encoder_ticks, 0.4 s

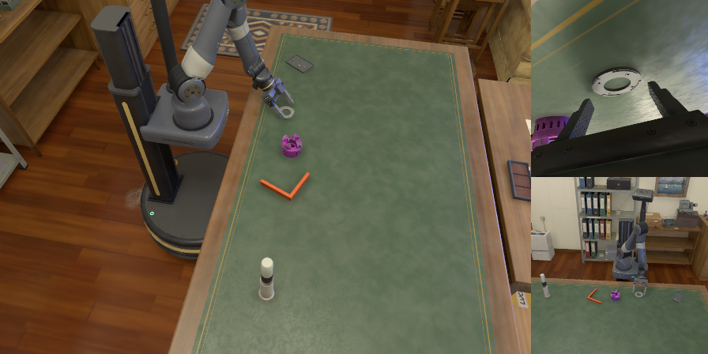R joints -38 38 124 -108 31 153, 414 141 28, 63 -13 -77, 20 98 0, 84. Torso joints 430. Base. Camera 552 -1080 1205, -11 58 -80, 98 19 0
1611,2482,3463,815,2402,3793,84,430,0,0,2048

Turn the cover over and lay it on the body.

1610,2487,3463,810,2403,3801,84,430,0,0,2048
